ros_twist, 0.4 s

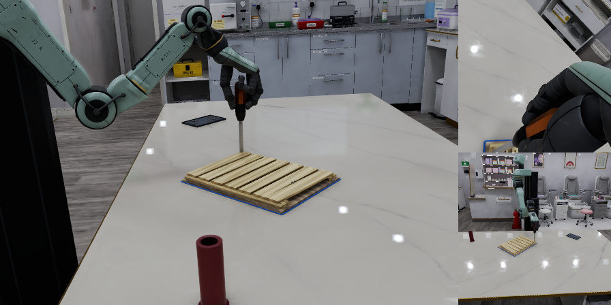R 215 584 169, 0 -5 -100, 26 96 -4, 19, tips 20 36 148, 31 73 149, 8 76 149, -14 51 67. Base. Camera 1287 -96 445, -82 48 -32, 52 85 -5

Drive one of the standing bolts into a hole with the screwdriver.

twist: {linear: {x: 0.000, y: -0.001, z: -0.002}, angular: {x: 0.00, y: 0.00, z: 0.00}}
gripper: {position: 0.000}
thumb: {thumb_x: 0.006, thumb_y: 0.002, thumb_z: -0.002}
index: {index_x: 0.000, index_y: 0.004, index_z: 0.001}
middle: {middle_x: -0.001, middle_y: -0.002, middle_z: 0.000}
ring: {ring_x: 0.000, ring_y: 0.000, ring_z: 0.000}
cmd_vel: {linear: {x: 0.000, y: 0.000}, angular: {z: 0.000}}
